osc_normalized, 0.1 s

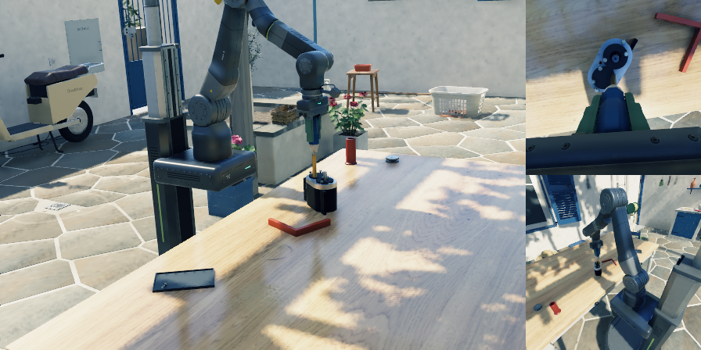R 525 -91 989, 0 0 -100, -10 -100 0, 30. Base. Camera 1391 -1759 1441, -51 81 -29, 85 52 -5

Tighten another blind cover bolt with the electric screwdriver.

[0.000, 0.000, 0.000, 0.000, 0.000, 0.000, 0.63, 0.000, 0.000, 0.000]
